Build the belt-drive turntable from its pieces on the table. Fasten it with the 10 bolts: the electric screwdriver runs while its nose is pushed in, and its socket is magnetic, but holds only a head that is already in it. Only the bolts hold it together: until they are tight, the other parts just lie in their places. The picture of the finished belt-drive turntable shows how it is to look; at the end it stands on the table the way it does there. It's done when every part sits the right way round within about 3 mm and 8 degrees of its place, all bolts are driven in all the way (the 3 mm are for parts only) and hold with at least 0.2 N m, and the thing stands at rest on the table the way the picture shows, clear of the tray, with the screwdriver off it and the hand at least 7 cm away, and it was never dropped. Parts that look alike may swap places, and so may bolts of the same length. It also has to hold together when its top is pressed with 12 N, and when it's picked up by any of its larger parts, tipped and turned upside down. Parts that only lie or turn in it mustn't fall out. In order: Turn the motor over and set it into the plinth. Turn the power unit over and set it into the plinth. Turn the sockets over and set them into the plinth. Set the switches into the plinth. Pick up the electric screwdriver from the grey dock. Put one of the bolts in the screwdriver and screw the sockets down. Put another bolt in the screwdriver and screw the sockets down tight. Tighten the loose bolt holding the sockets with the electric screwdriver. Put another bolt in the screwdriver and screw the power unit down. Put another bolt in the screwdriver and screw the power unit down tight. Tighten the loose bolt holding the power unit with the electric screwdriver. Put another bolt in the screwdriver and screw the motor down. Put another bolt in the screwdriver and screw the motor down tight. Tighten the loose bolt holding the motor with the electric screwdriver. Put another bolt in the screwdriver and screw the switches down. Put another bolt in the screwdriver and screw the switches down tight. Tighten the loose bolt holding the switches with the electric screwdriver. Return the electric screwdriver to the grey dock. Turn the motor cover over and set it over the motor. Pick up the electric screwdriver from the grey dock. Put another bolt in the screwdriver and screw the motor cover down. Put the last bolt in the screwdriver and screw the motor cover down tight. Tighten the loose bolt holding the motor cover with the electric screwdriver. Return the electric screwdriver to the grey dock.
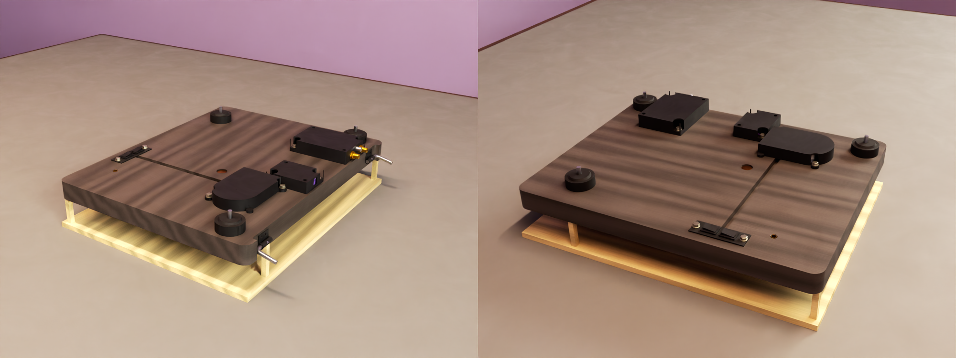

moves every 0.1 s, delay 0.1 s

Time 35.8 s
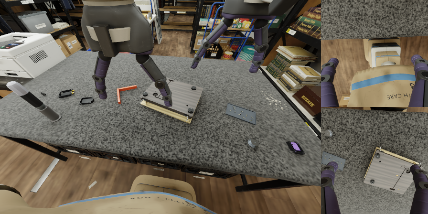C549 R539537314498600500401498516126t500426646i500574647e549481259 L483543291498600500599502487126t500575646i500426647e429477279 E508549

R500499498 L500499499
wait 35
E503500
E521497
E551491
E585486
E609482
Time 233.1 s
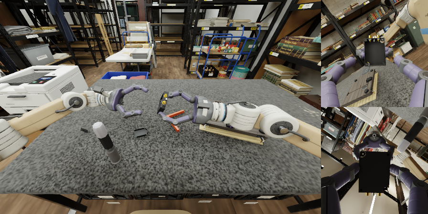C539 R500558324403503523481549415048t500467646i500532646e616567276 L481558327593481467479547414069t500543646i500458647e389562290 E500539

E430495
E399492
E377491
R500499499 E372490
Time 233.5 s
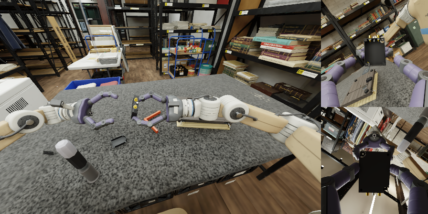C538 R477558322400503499502549413048t500467646i500532646e601568303 L458558320598481490501547412069t500543646i500458647e378562262 E486538

E381491
E406493
E440495
hold
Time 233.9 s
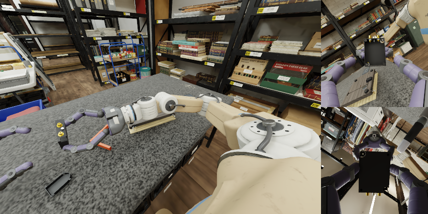C536 R431559297416503446548549427048t500467646i500532646e546569348 L416559286588481544547547426069t500543646i500458647e378563195 E454535

hold
hold
hold
hold
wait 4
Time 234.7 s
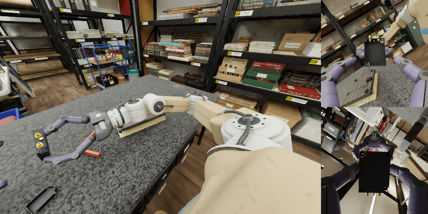C535 R426559293419503441553549431048t500467646i500532646e538569351 L412559281585481549552547429069t500543646i500458647e381563187 E450535

hold
R501499501502500500500 L500498498
R503500505505500499500e502491503 L499496496500499498500
R505502510508500499500 L497493493499497495500
R507505516513499498500 L494492489499496492500
R508507521517499497500 L491490485499495490500
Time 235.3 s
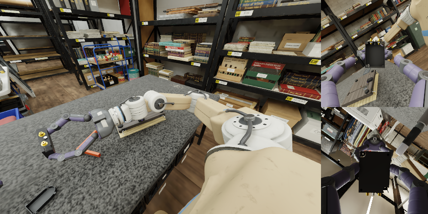C535 R427560296419508441553553434048t500467646i500532646e540566352 L411558279583479551555545430069t500543646i500458647e381565184 E450535

R509509526520499496500 L490489483499494489500
R510510529523498495500 L489489482499493489500
R510510531525498495500 L488491481498492489500
R510510530525498495500 L488494481498492490500e508513472
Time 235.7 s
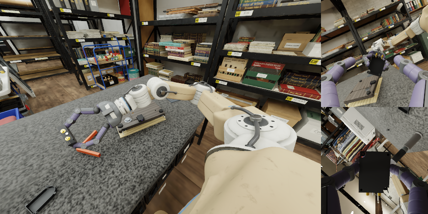C535 R431565307422530445558567453048t500467646i500532646e543556354 L406553273574468559568534434069t500543646i500458647e383573174 E450535

R512510532525498494500 L487496480498492491500
R513510534524498494500 L487497480497492492500
R515511535523498493500 L487499480496492493500
R517511534521497492500 L487501480496492494500
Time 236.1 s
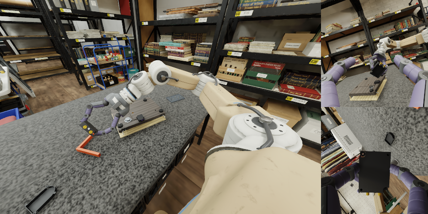C535 R436570322427554458565574482048t500468646i500532646e545547355 L400551265561462570579521442069t500543646i500458647e387577160 E450535

R518509535519497492500 L486502479496491495500
R518509534518497492500e499482499 L487503480496491496500
R518509534518497492500 L489505481496492496500
R518509535518497492500 L490506481495492497500
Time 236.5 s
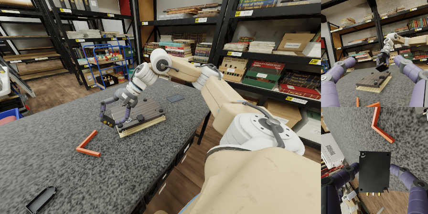C535 R444576337436572473573568506048t500468646i500532646e545539355 L393552257548463580587511453069t500543646i500458647e391577147 E450535

R518509535518496492500 L490507480494491498500
R518510534518496491500e496485498 L490509480494491498500
R520510534517497491500e499482497 L490510480494491498500
R522509533515498491500e500482497 L490510481494491499500
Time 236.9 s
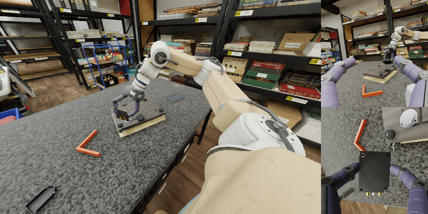C535 R453581353446584490580554526048t500468646i500532646e545533354 L387556249535469589593503464069t500543646i500458647e395571135 E450535

R523510531513498490500e500483497 L491510482494492499500
R523511530511498490500e498484496 L492510482493492499500
R524510530510498490500e497486496 L492511482493492499500
R525509531510498490500e496487496 L492511481493492500500
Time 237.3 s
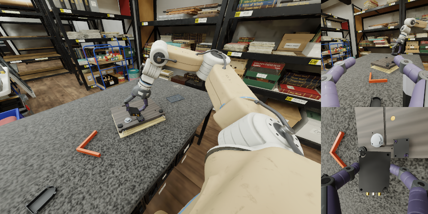C535 R463587368459591505585536538048t500468646i500532646e546527353 L382562241522479595597499477069t500543646i500458647e398559126 E450535

R525509530510498489500 L493512481492492500500
R525509530510498489500e494491497 L494512482492492500500
R525509529510498490500 L494512482493492501500
R524510529510498490500 L494513482492492501500
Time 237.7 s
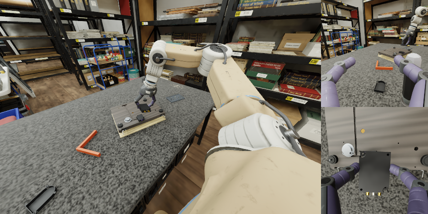C535 R474592382474595517588516545048t500468646i500532646e545522351 L378568233510491599599496489069t500543646i500458647e398539126 E450535

R522513525509498491500 L494512483492492501500
R518515521508498492500 L493512482492492501500
R509517510 L494510484493493500500
R503517502 L496508488494494500500
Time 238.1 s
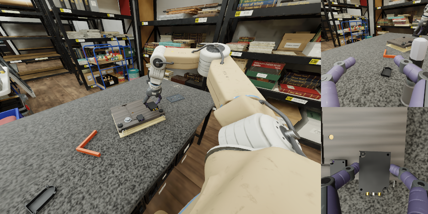C535 R484598393486595529587498549048t500468646i500532646e544523351 L374575226498503600600497502069t500543646i500458647e398528127 E450535

R501513499 L497506491496496501500
R501508499 L499503494497497501500
hold
L501499499
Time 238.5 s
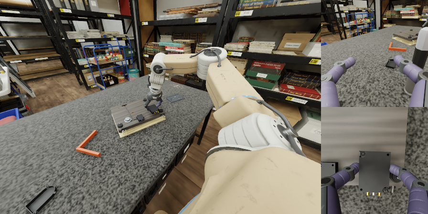C535 R485604394487595530587496549048t500468646i500532646e544526352 L372578221491510599600499509069t500543646i500458647e399523128 E450535

hold
hold
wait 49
R502501499
R502504499
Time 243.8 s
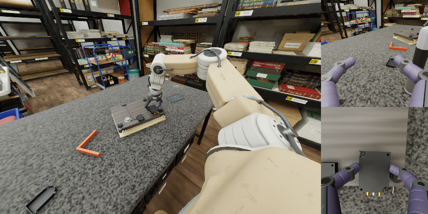C535 R485604394487595530587497549048t500468646i500532646e544526352 L372578221491510599600499510069t500543646i500458647e399523128 E450535

R502507499
R502508499
R502507499
R501503499
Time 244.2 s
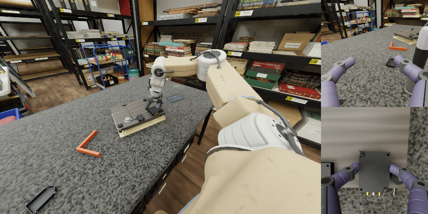C535 R485608394487595530587497549048t500468646i500532646e545527353 L372578221491510599600499510069t500543646i500458647e399523128 E450535

hold
hold
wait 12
R501500499
R501501500500499500500
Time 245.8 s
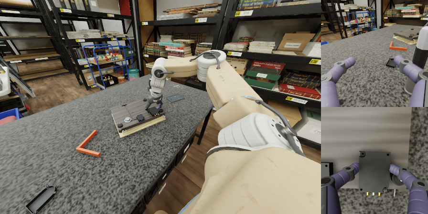C535 R485608394487595530587497549048t500468646i500532646e545528353 L372578221491510599600499510069t500543646i500458647e399523128 E450535

hold
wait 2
R500499499
hold
hold
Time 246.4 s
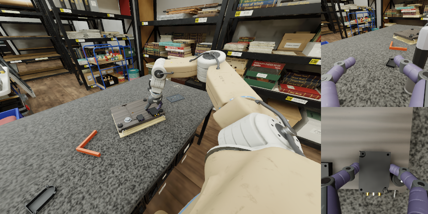C535 R485609394487595530587497550048t500468646i500532646e545528353 L372578221491510599600499510069t500543646i500458647e399523128 E450535

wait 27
R501499500
R501499500501501500500
hold
hold
hold
hold
hold
hold
hold
hold
hold
hold
hold
hold
hold
hold
Rt500522494i500468489
Rt500511498i500484496
Rt500499500i500500501
